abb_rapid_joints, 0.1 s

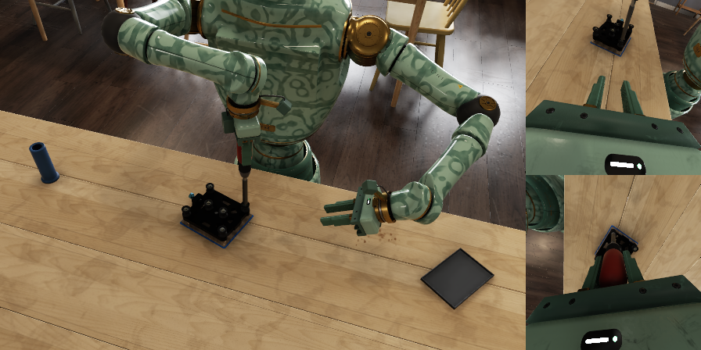R joints 119 6 -95 93 -106 104 -68, 450 38 225, 0 0 -100, 86 50 0, 34. L joints 59 70 -63 98 -64 72 -107, 465 247 106, 0 -86 -50, -100 0 0, 30. Torso joints 238. Base. Camera 1168 294 917, -68 -20 -71, -30 95 2
T_ROB_R: MoveAbsJ [119.4,6.3,-95.4,92.8,-105.6,103.7,-67.7], vmax, fine, tool0;
T_ROB_R: g_MoveTo 34.4;
T_ROB_L: MoveAbsJ [59.1,70.1,-62.6,98.4,-63.7,71.9,-107.1], vmax, fine, tool0;
T_ROB_L: g_MoveTo 29.8;
Set_torso [238.4];
Set_base [0.0,0.0,0.0];

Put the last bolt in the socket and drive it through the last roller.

T_ROB_R: MoveAbsJ [119.4,6.3,-95.3,93.1,-105.7,103.6,-67.4], vmax, fine, tool0;
T_ROB_R: g_MoveTo 0.2;
Set_base [0.1,0.0,0.0];
